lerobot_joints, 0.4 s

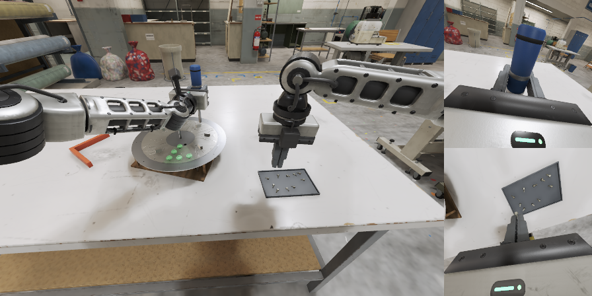R joints 97 42 -90 104 -84 93 71, 436 -165 98, 0 0 -100, -17 -99 0, 2. L joints 95 13 -117 64 -15 -37 -53, 744 30 179, 96 -27 0, -27 -96 1, 34. Torso joints 267. Base. Head -4 38. Camera 126 -6 393, 79 -6 -62, -7 -100 0
{"right_j1.pos": 97.2, "right_j2.pos": 42.4, "right_j3.pos": -90.5, "right_j4.pos": 103.9, "right_j5.pos": -84.1, "right_j6.pos": 93.0, "right_j7.pos": 71.2, "right_grip.pos": 2, "left_j1.pos": 94.9, "left_j2.pos": 12.6, "left_j3.pos": -117.3, "left_j4.pos": 63.7, "left_j5.pos": -14.7, "left_j6.pos": -37.2, "left_j7.pos": -52.5, "left_grip.pos": 31, "t1.pos": 267.0, "forward.pos": 0.0, "left.pos": 0.0, "turn_left.pos": 0.0, "pan.pos": -4.1, "tilt.pos": 38.1}

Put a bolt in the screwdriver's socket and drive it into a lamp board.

{"right_j1.pos": 99.0, "right_j2.pos": 39.4, "right_j3.pos": -85.9, "right_j4.pos": 104.6, "right_j5.pos": -81.0, "right_j6.pos": 97.5, "right_j7.pos": 36.0, "right_grip.pos": 0, "left_j1.pos": 95.6, "left_j2.pos": 12.7, "left_j3.pos": -117.6, "left_j4.pos": 63.9, "left_j5.pos": -13.1, "left_j6.pos": -36.4, "left_j7.pos": -53.4, "left_grip.pos": 0, "t1.pos": 266.8, "forward.pos": 0.0, "left.pos": 0.0, "turn_left.pos": 0.0, "pan.pos": -4.1, "tilt.pos": 38.1}
